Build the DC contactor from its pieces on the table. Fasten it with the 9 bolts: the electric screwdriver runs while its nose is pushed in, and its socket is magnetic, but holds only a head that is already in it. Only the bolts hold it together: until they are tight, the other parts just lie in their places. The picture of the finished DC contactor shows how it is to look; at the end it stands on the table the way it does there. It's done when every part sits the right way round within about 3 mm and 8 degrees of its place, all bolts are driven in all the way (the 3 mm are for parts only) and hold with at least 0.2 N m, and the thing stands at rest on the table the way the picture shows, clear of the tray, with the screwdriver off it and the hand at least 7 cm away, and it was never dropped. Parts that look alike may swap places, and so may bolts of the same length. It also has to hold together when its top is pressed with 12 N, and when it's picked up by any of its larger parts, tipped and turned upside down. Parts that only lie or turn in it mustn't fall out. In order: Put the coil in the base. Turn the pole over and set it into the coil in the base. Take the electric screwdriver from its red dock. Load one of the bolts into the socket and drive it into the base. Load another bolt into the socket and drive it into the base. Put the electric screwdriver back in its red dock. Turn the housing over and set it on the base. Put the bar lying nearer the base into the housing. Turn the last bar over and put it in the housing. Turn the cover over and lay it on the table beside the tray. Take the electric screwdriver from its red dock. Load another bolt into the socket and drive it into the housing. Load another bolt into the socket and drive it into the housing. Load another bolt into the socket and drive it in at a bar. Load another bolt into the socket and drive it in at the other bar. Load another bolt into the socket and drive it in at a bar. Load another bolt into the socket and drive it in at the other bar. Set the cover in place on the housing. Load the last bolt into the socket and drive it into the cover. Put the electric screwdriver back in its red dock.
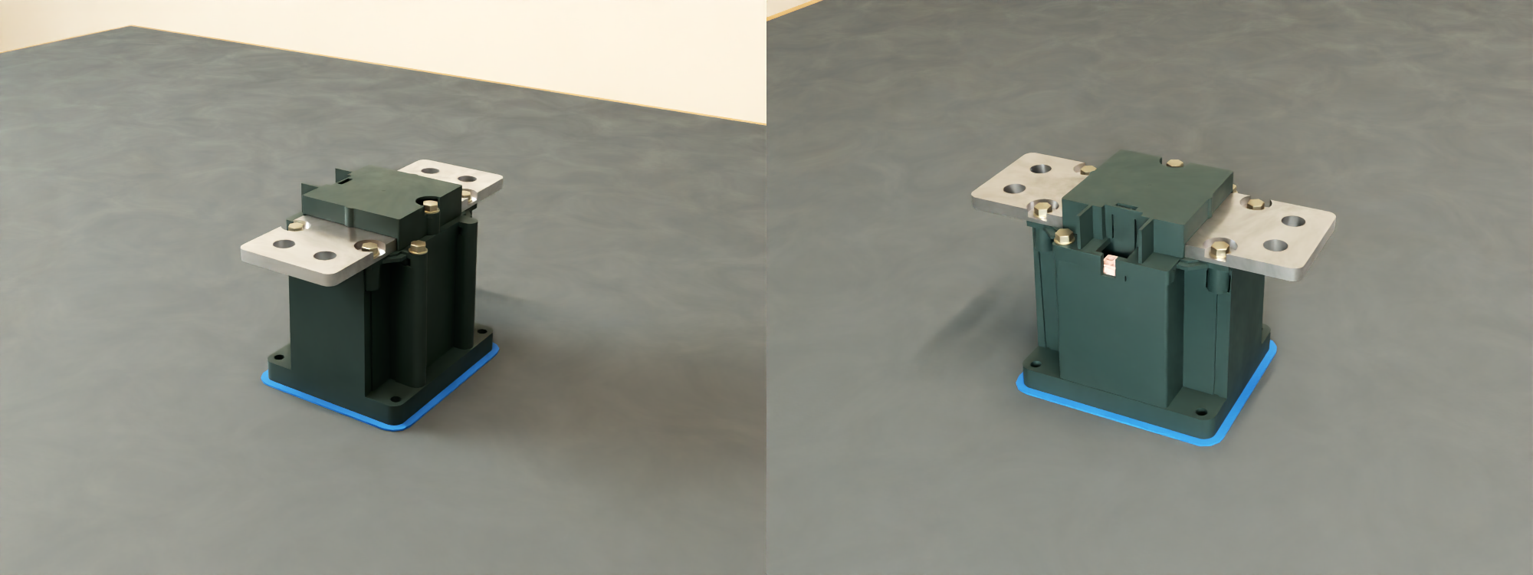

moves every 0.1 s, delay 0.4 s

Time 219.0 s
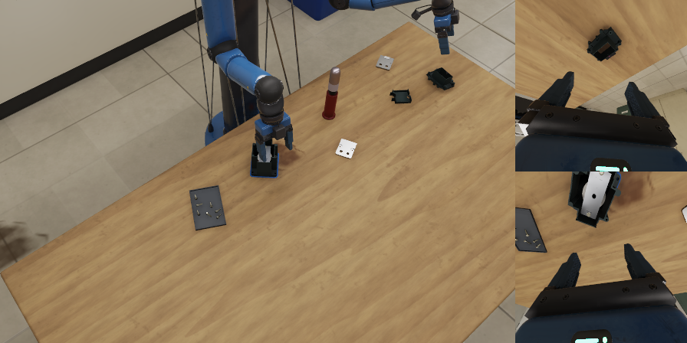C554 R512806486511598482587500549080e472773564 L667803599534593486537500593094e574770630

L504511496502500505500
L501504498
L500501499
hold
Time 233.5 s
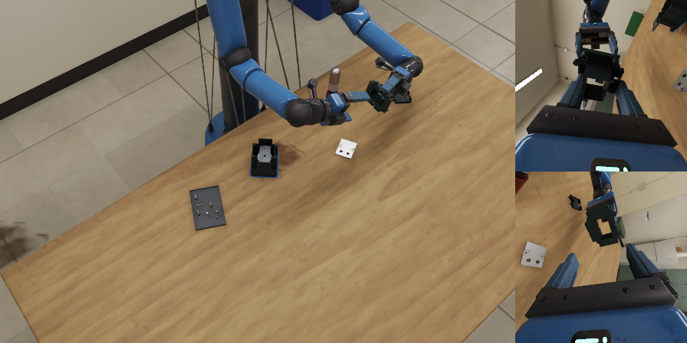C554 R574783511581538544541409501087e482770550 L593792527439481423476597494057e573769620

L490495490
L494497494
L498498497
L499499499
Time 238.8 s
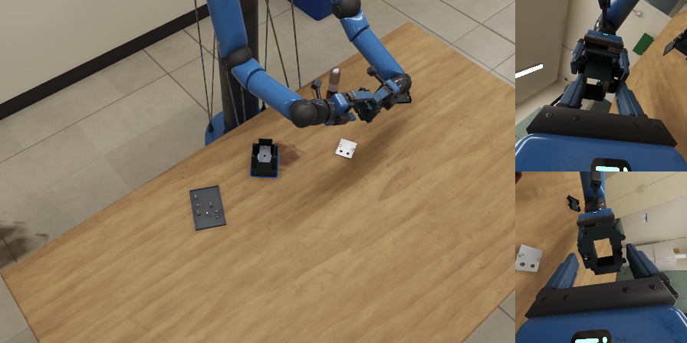C554 R578785513582536545540408502087e483770551 L582788515438470427458591498057e573767612

hold
R500500500500500500460
R500500500500500500460
R500499501500500500460
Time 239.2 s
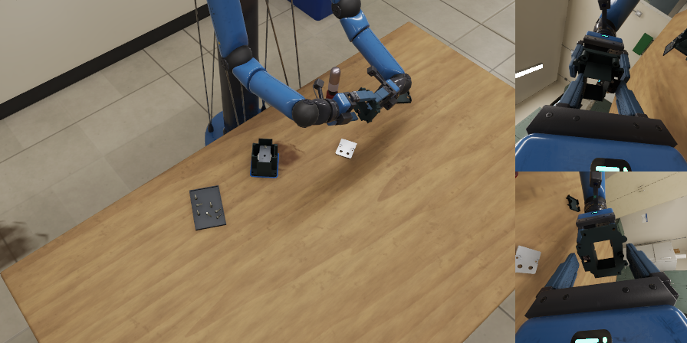C554 R579786514582536545540408502087e483770551 L582788515438470427458591498057e573767612

hold
R499500500500500500460
R499500500500500500490
R500500500500500500490
R500500500500500500490
hold
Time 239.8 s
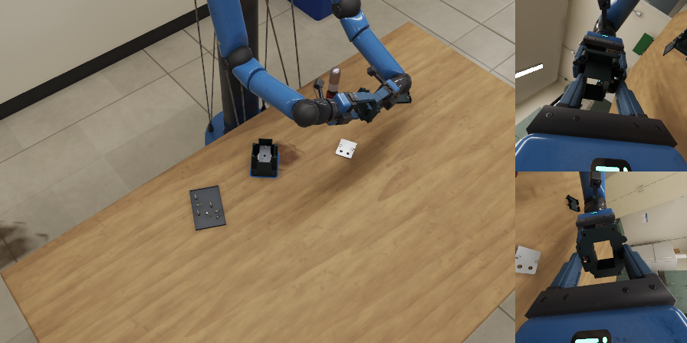C554 R579786514582536545540408502074e483770551 L582788515438470427458591498057e573767612

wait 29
L500499501500500500514
L500499501500500500511
hold
hold
L500500500
hold
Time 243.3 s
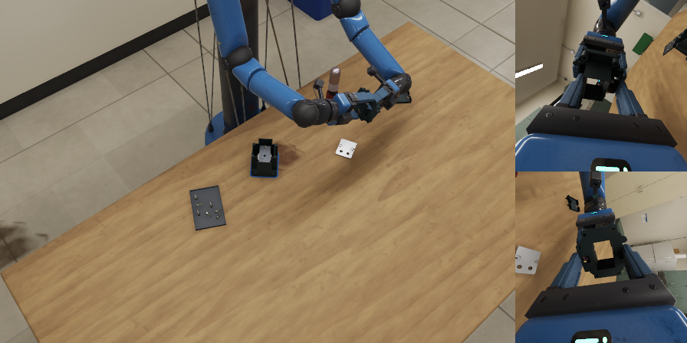C554 R579786514582536545540408501074e483770551 L582788515438471427459591499057e573767612

L500500501
L502501503
L505503506
L509505511
R499499500 L512506516500500500505
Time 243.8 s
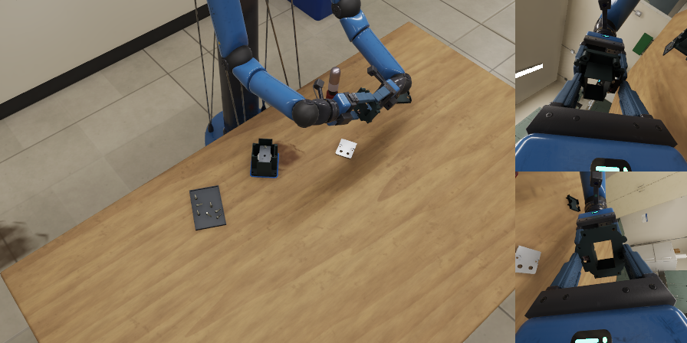C554 R579786514582536545540408501074e483770551 L582788515438470427458591498068e573767612

R498499499 L515507519500500498500
R494499498499500501500 L516507521501500493504
R486501496496501503500 L516508522503501485500
R477506495493502507500 L515509524506501479500
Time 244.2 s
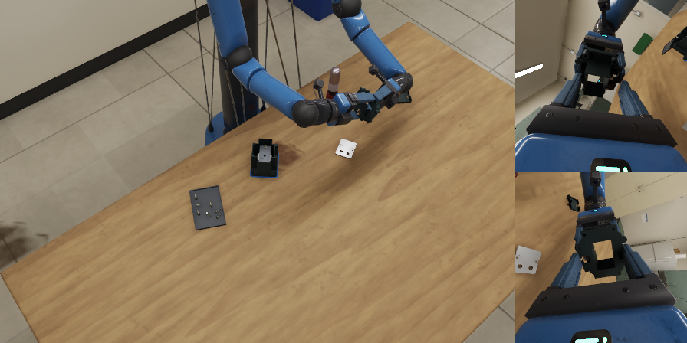C554 R579786514582536545540408501074e483770551 L584789518438471427458591499068e574767612

R467512494490504511500 L514509525508500474500
R460516493488505514500 L514510525509500470504
R455518492488506517500 L515510524511500470500
R453518491488507519500 L516510524513499471506
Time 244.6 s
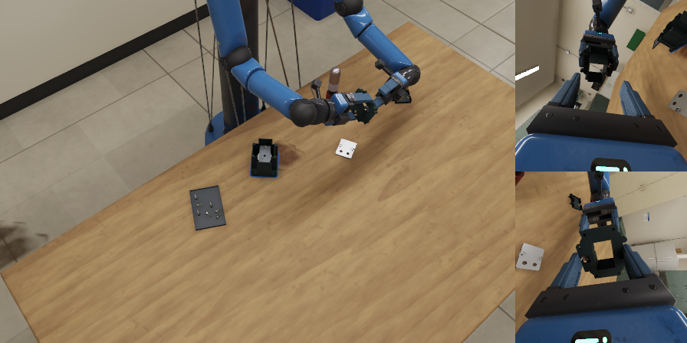C554 R576786513581539543542409504074e482771552 L591793527435480427470595501072e576768616

R452519491490508520500 L518510525514497472500
R452519492491508521500 L520510527515497472508
R451518493493508522500 L520509528517497473500
R451517493494509523500 L521508530519495474500
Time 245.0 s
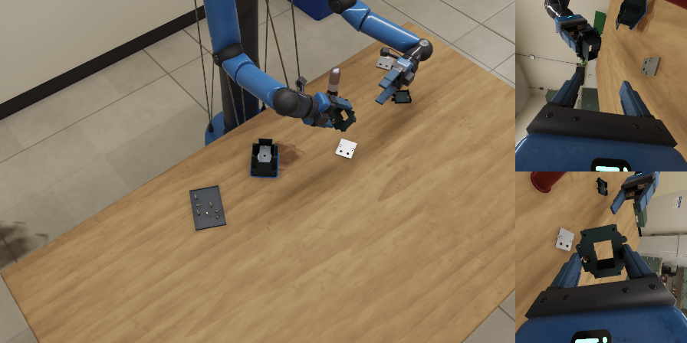C554 R559793510573562529560422514074e475772559 L598798538435520427513598515072e571770624

R451518493496509523500 L522508531520494475500
R450519493497510523500 L522508532521494477500
R451518493498510523500 L522507533523494478500
R454517495499509522500 L522506532524494480500
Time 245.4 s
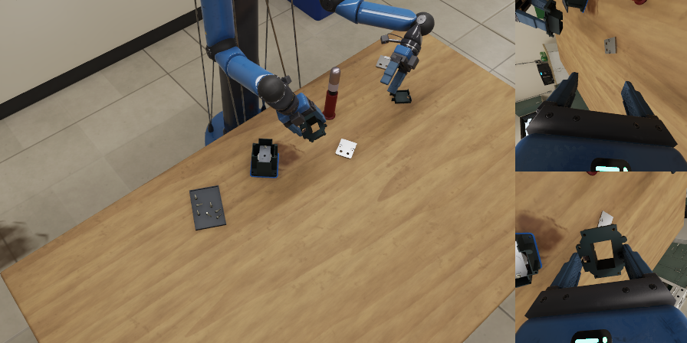C554 R537801506553584511583446515074e470773567 L607802550456561434550578538080e564772630

R462516496500508518500 L521506530522494482500
R473513497500506513500 L518504527519495485500
R485509498500503508500 L512502519514496490500
R494506500500501504500 L507501511508498494500
